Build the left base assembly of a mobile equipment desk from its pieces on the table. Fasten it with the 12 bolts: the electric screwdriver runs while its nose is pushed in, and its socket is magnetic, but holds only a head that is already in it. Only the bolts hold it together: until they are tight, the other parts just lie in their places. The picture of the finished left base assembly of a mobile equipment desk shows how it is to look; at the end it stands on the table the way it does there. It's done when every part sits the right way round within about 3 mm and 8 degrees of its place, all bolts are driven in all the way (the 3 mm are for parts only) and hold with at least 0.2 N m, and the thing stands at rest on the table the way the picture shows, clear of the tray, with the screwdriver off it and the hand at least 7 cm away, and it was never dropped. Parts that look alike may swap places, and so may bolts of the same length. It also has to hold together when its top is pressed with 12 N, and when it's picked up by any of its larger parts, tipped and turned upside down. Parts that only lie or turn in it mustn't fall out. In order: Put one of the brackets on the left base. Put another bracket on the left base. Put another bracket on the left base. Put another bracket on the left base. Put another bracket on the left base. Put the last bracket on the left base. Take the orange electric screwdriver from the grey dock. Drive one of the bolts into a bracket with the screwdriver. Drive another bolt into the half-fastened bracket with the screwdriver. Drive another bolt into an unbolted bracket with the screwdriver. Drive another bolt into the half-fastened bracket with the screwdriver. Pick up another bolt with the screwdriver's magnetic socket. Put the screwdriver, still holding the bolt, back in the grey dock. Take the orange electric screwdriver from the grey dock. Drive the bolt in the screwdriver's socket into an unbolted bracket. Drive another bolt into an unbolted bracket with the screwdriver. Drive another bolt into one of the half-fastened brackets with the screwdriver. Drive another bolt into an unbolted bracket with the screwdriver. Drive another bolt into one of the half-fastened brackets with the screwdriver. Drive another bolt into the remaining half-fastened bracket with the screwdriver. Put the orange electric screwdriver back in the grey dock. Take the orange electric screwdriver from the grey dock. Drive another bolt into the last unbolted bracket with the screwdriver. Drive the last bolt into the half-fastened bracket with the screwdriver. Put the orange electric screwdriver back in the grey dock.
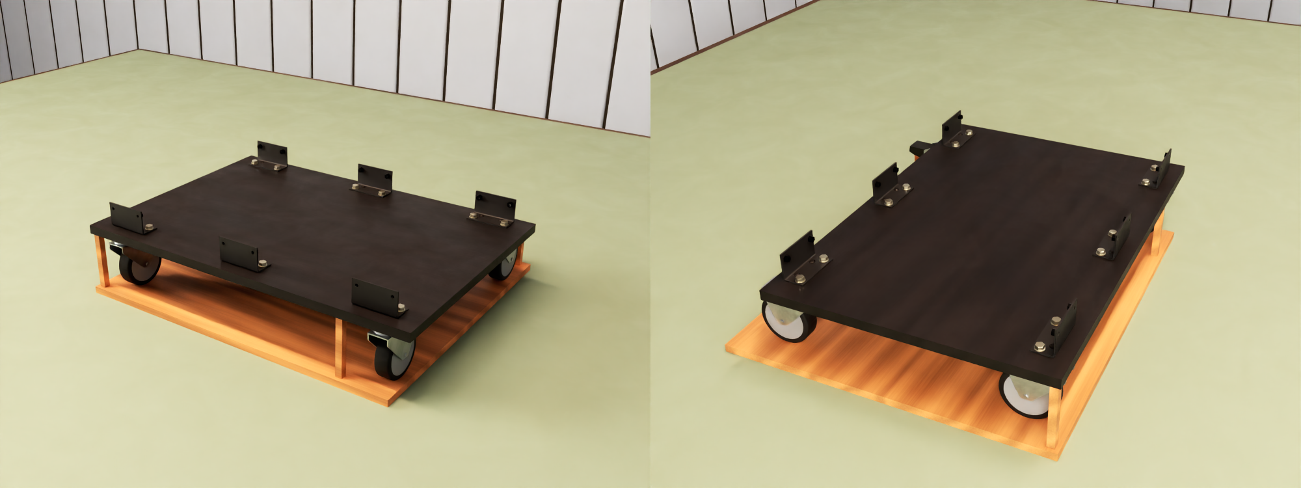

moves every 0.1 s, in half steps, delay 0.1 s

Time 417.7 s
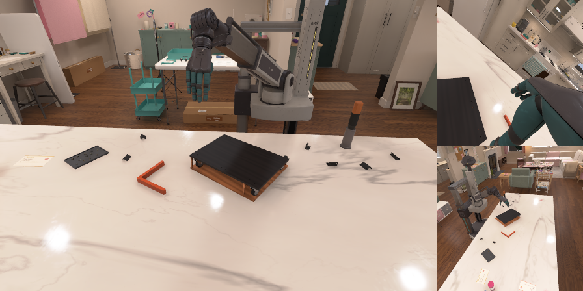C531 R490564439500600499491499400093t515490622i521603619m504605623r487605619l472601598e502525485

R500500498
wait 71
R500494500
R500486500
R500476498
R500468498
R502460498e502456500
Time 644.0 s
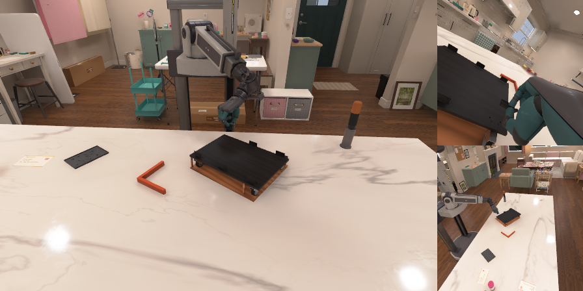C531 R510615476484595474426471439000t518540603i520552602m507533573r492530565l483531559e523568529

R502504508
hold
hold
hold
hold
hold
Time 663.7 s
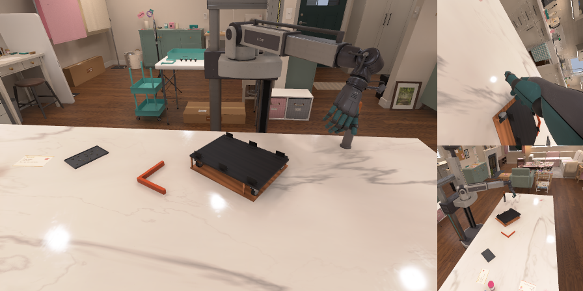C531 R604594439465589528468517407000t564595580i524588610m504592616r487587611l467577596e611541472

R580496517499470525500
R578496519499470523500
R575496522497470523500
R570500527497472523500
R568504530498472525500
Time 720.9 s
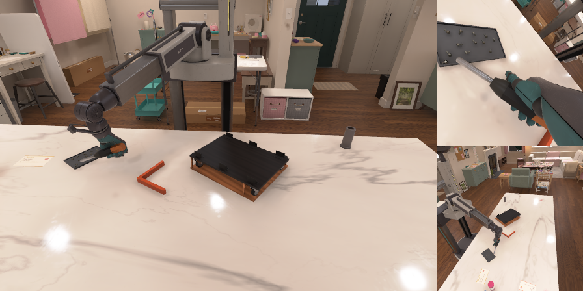C531 R396635440508591459514540591000t563597579i521542586m505534580r489533576l472539573e402572457

R528498496 B500485500
R524498499 B500486500
R522498497 B500488500
R520498498 B500490500
R516498498 B500492500
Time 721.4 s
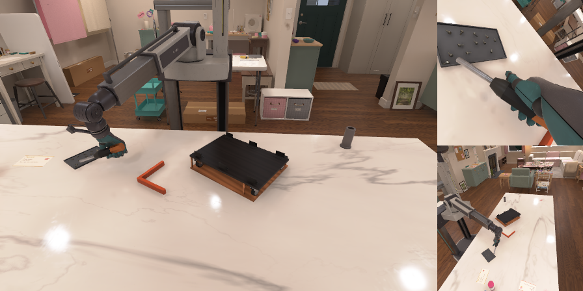C531 R396635440508591459514540591000t563597579i521542586m505534580r489533576l472539573e401572457

R512498499 B500493500
R508498498
hold
R502498500
hold
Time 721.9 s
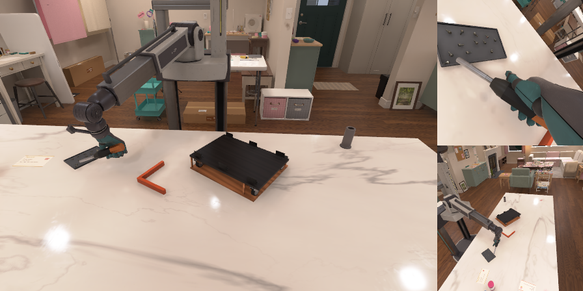C531 R396636440508591459514540591000t563597579i521542586m505534580r489533576l472539573e401572457

hold
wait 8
R500498500504500499500
R500498500510498500500
R502500498518498500500
R502500498528496498500
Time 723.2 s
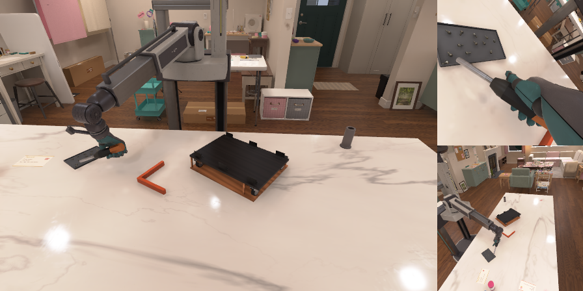C531 R396636440508593464514535593000t563597579i521542586m505534580r489533576l472539573e400573455

R502500500530496497500i500498495
R504500499524496499500
R504500499514498499500
Rm500499494
hold
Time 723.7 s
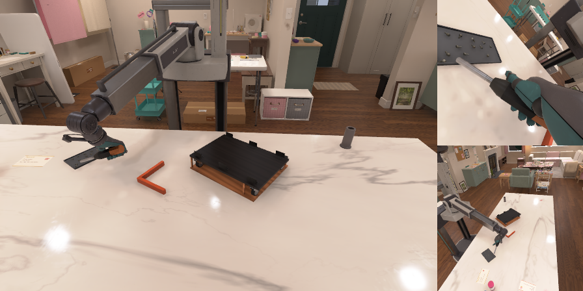C531 R397636441511598483512516598000t563597579i521542586m505534580r489533576l472539573e400576444

Rl500499498
Rm500499493
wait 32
R494504501
R486510501
R482514502
R481516504
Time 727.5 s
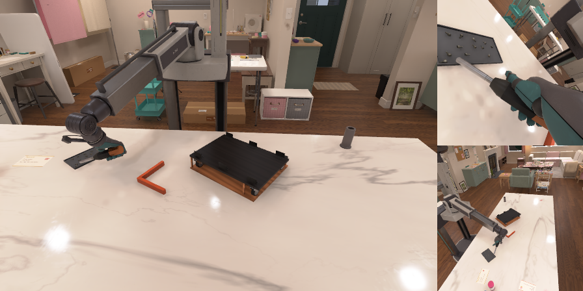C531 R396637441511598483512516598000t563597579i521542586m505534580r489533576l472539573e399577444

R482510504
R484502504
R486498503500500502500
R486498503
R481498506
